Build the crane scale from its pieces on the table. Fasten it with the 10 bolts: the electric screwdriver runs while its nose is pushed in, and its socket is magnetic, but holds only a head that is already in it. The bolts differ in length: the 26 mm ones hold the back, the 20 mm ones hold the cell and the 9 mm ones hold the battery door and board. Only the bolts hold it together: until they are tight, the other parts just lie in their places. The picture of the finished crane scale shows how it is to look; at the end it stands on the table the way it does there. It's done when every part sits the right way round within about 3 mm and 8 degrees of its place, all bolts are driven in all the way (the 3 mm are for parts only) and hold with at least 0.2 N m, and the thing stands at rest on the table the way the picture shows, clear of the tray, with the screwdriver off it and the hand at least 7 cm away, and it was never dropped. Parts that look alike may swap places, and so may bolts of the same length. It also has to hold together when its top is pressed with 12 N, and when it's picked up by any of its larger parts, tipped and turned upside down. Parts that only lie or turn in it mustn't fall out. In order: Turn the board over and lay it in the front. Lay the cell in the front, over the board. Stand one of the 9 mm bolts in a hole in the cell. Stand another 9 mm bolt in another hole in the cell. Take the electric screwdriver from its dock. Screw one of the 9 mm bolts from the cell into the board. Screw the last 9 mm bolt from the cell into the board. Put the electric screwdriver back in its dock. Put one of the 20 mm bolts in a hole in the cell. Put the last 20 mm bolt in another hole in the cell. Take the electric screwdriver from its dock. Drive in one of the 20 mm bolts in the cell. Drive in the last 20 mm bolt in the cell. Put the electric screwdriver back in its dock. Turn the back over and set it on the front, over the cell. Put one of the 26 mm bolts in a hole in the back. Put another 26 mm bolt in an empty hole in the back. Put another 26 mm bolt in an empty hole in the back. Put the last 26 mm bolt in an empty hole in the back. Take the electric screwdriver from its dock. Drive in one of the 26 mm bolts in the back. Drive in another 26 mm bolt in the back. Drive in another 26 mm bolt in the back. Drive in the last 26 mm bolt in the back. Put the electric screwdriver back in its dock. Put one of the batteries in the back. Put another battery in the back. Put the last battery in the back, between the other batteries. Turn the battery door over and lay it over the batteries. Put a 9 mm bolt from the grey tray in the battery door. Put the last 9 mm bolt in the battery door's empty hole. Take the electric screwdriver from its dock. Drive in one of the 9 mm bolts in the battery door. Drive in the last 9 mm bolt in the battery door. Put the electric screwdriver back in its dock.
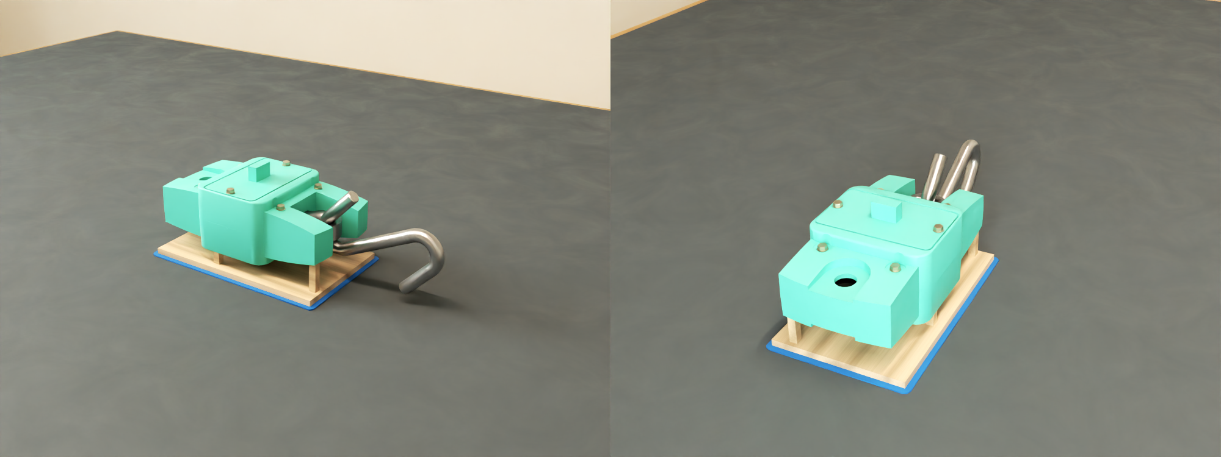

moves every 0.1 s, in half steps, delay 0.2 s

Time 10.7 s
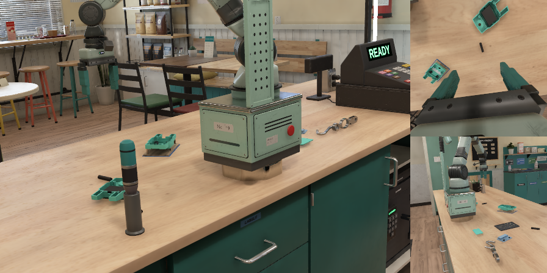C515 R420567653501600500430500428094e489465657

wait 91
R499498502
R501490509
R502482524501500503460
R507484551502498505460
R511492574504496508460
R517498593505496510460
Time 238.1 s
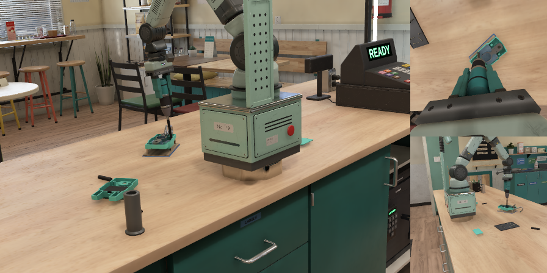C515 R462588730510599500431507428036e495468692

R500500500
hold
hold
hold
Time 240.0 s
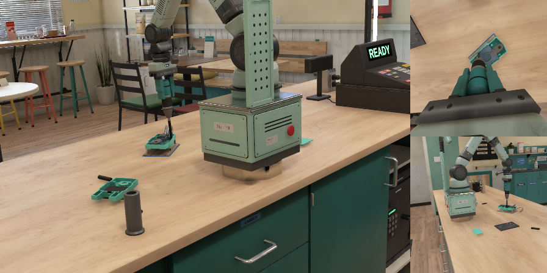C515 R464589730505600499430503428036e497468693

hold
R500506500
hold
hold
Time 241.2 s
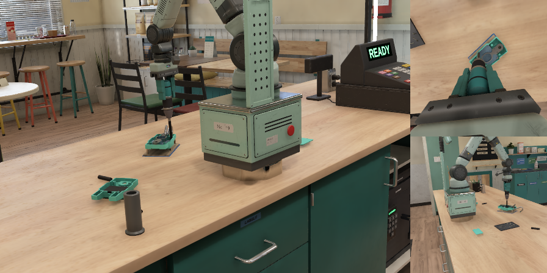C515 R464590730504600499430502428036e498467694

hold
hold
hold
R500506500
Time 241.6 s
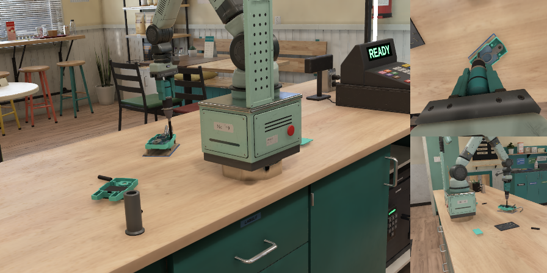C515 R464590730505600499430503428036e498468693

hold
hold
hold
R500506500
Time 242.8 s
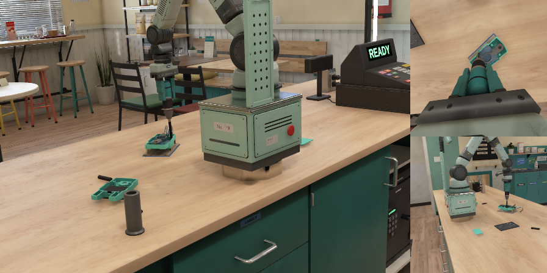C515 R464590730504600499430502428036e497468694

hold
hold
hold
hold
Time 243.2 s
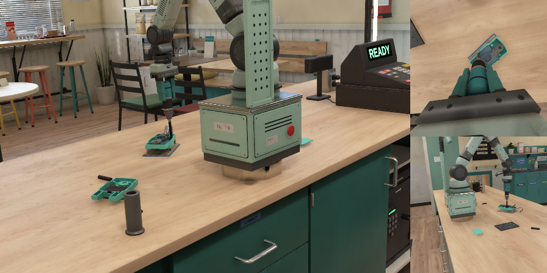C515 R464590730504600500431503428036e497468694

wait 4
R500506500
hold
R500494500
R500482500
R500484500
hold
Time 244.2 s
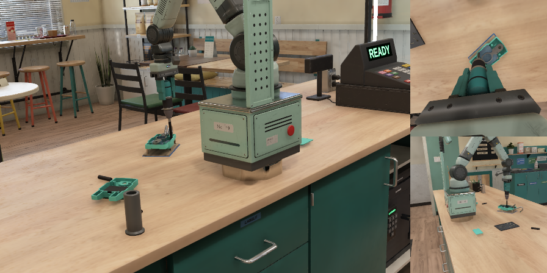C515 R464589730504600500430503428036e498467693

hold
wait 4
R500494500
R500486500
R496476499
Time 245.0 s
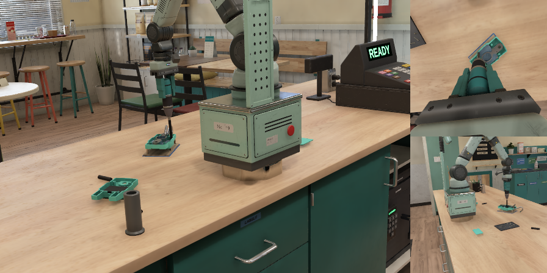C515 R464588730504600500430503428036e499467692

R487462495499500502500
R472456488501500504500
R451470476499500508500
R439490469498500510500
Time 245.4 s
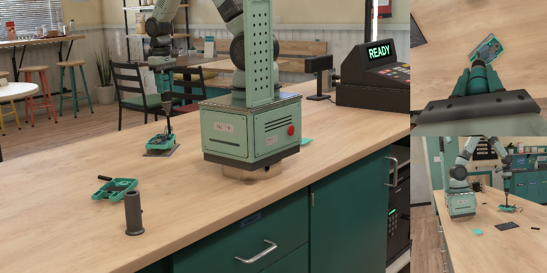C515 R462582729503600500430502428036e501465690

R442504473499500508500
R452512478500500506500
R473520486501500504500
R491524495
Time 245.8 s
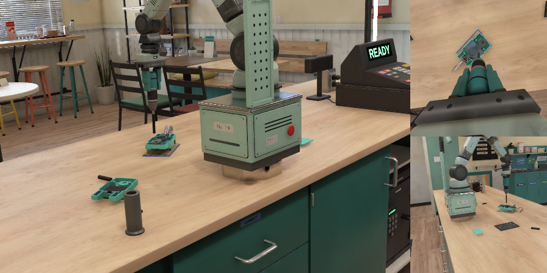C515 R452580724498600499430498428036e499464688

R500520500
R502512501
hold
R500498500
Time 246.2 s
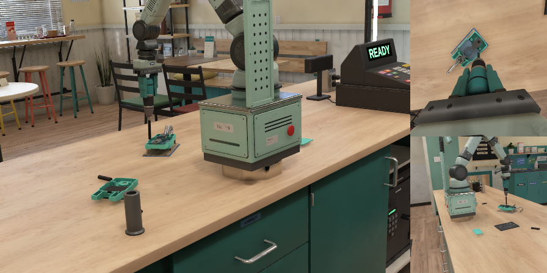C515 R449586722496600500430497428036e496467689

hold
hold
hold
R500498500
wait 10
R500498500
R500500500
R500502500
R500502500
R500504500
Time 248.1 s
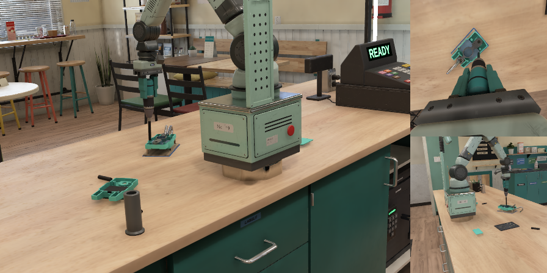C515 R449586722496600499430497428036e495467689

R500504500
R500504500
R498504499
R497504501
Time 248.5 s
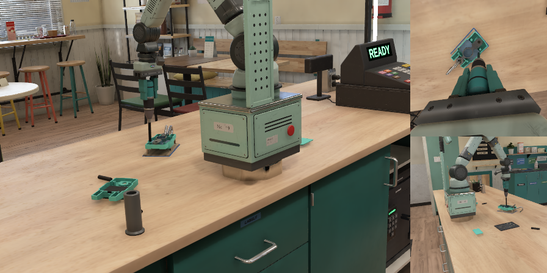C515 R448588722496600499430497428036e495468690

R495502502
R497500501
R499500497
hold
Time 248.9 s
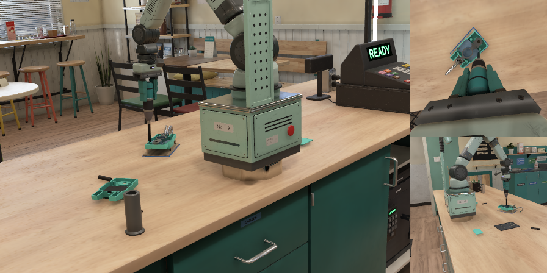C515 R448589722496600499430497428036e494469691

R501498498
R503500499
R504500499
R504500501
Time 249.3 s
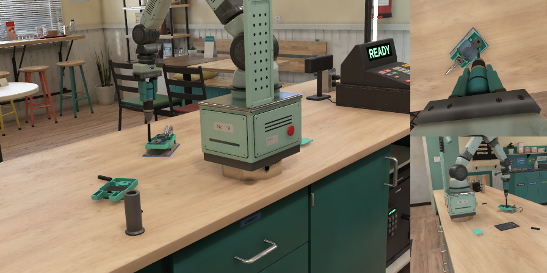C515 R448589722496600500430497428036e493469690

R501500504
R499500504
R497500501
R498502499
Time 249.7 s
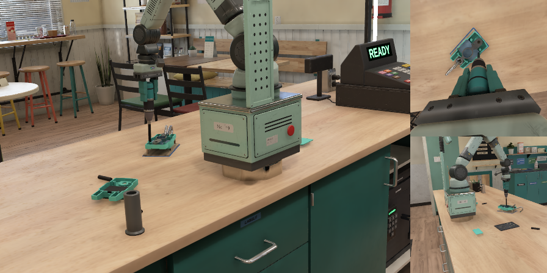C515 R448589722496600499430496428036e494469691

R499502497
R499504497
R500506500
R502506501
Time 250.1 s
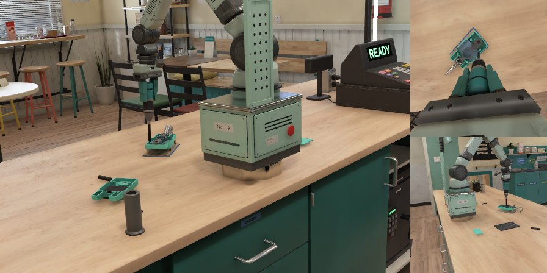C515 R448589722496600500430497428036e493469691

R502508501
hold
R501506498
R501506498
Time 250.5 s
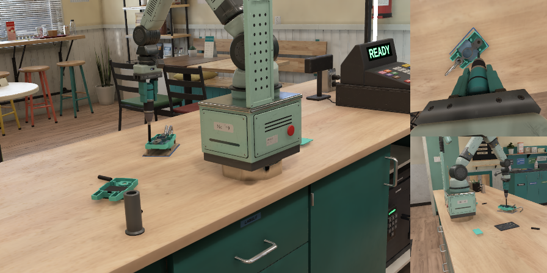C515 R448590722495600499430496428036e493469691

R500508500
hold
hold
hold
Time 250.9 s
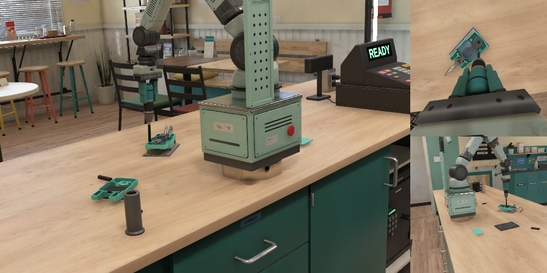C515 R448590722496600499430497428036e493469691

R500506500
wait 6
R500500500
R502488501
R501480503
R501484503
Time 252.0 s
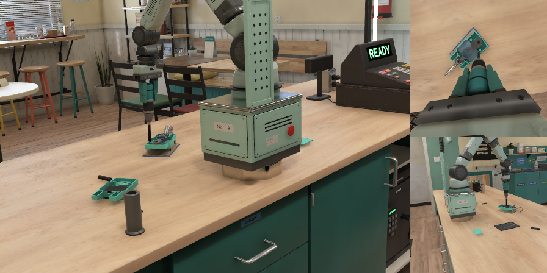C515 R448590722496600499430497428036e493469691

hold
hold
hold
hold
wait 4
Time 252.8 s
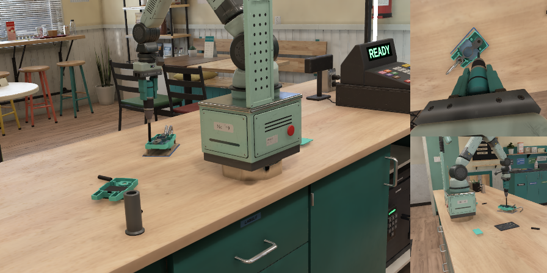C515 R448588722496600499430497428036e494468690

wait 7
R500488500
R500476500
R498456493500498500500
R497436480500494500500
R494434453500486500500
R493450425500480500500
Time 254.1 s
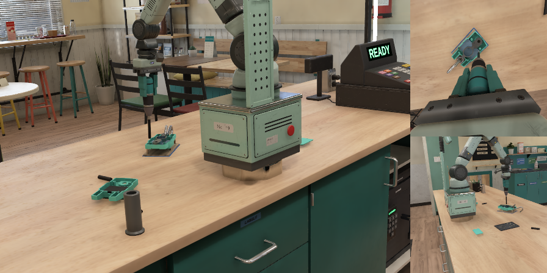C515 R448583722496600499431497428036e497466688

R494462406502474501500
R491468395503472499500
R492476393501472498500
R494480394500472500500
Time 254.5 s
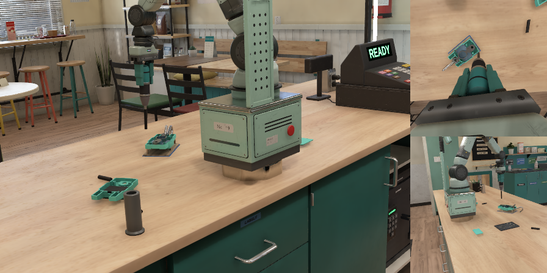C515 R447572707496600500442497419036e504459678

R493482395500474500500
R492480393501474498500
R494482394501472498500
R498482395500472500500
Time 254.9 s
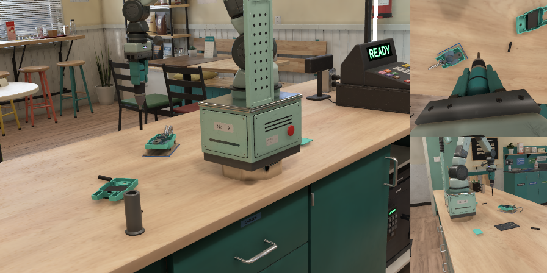C515 R446567684496600500460498409036e509456670

R500486396500472500500
R499488397500474500500
R498490393499472497500
R500490396501472498500
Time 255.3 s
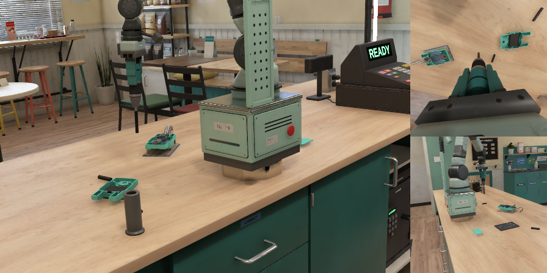C515 R445564662497600500479499402036e511455663

R499492397500474500500
R497492397500474500500
R500492396500472500500
R503490397500472500500
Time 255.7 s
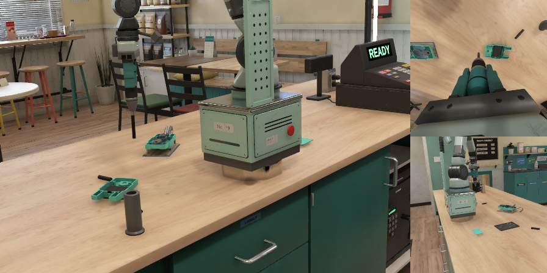C515 R445563641498600500497500400036e509456658

R505490393500472500500
R504492395501474498500
R504494395498474499500
R506496396498472499500
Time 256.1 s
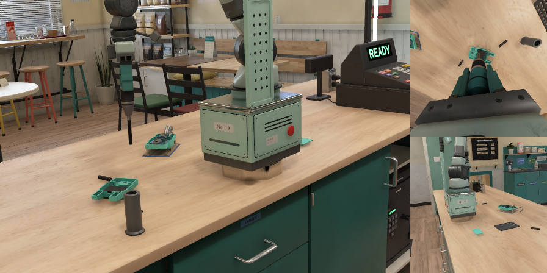C515 R446561616498600500520501402036e504458652

R510498395500472500500
R512498391500472500500
R510498395501474498500
R510502395501474498500
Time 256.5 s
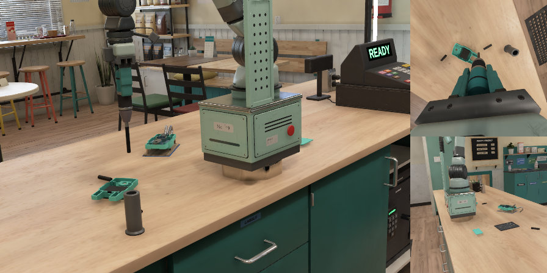C515 R447560593499600500540501408036e497462644

R513508394498472499500
R514512397498472499500
R515522399500472500500
R514532407500476500500
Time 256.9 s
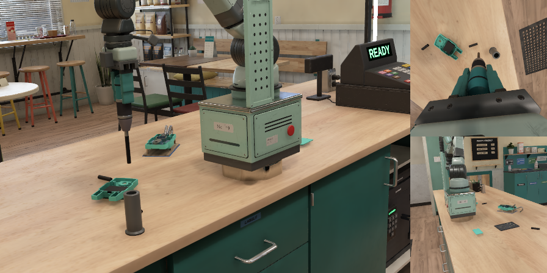C515 R450561573500600501555501417036e490469632

R511552434498484499500
R504572472498492499500
R499578496
R499570504
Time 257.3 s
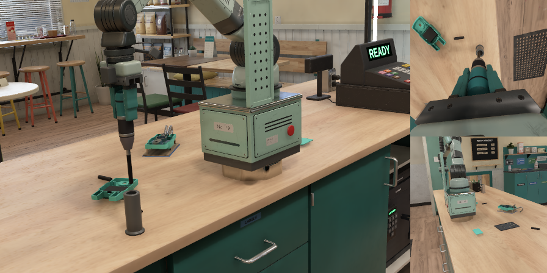C515 R453569552500600501571500429036e485480619

R499554502
R499544502
R499532502
R500518500
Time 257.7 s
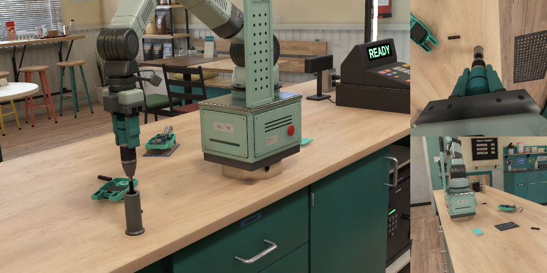C515 R453584551501600500572500430036e482485616

R500508500
hold
hold
hold
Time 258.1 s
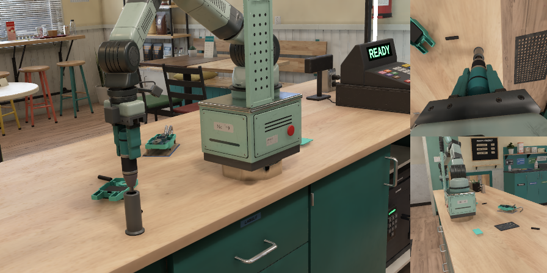C515 R453590551501600500572500430036e480488614

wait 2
R501502498
R499510497
R499516497
R500518500
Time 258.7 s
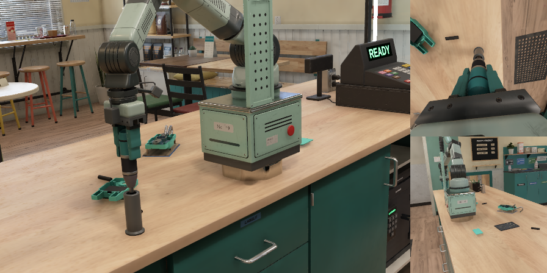C515 R453590551501600500572500430036e480488614

R501518498
R499514497
R499510497
R500504500
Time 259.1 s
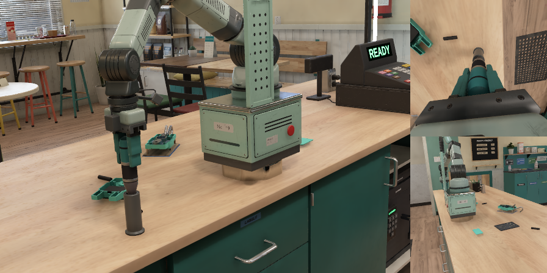C515 R453595551501600500572500430036e479490613

R500502500
R500502500
hold
hold
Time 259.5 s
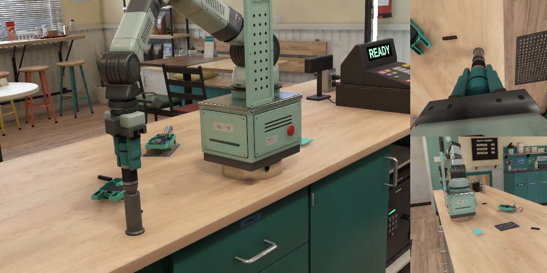C515 R453596551500600500572500430036e479491612

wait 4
R500502500500500500520
hold
hold
hold
R500502500
hold
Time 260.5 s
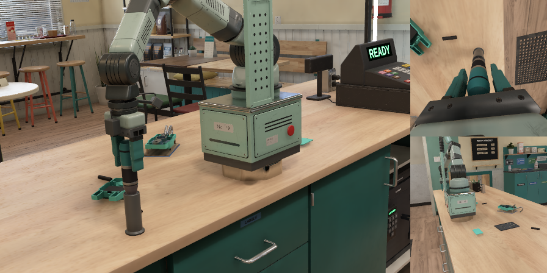C515 R453596551501600501572500430054e479491612

hold
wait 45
R500492500
R500480500
R500456500
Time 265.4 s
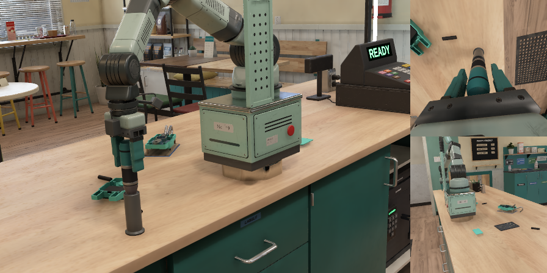C515 R453597551501600501572500430056e479492612

R500432500
R497416503
R492404510498500499460
R475426534497498501460
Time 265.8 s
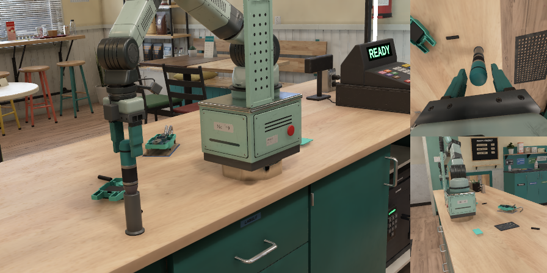C515 R453585551500600500571500430056e481487614

R452462563494498504464
R441488585492498505500
R444500590492498504500
R450504590494498504500
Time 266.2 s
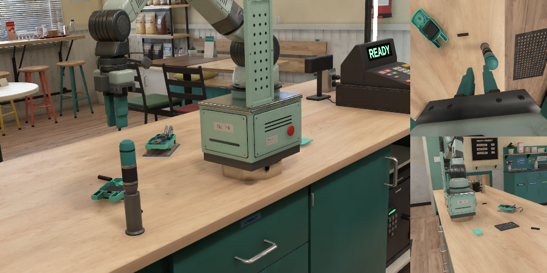C515 R447573558499600498572499431022e483479624

R451504593494498506500
R458504591492498505500
R462510599492498505500
R466512598492498505500
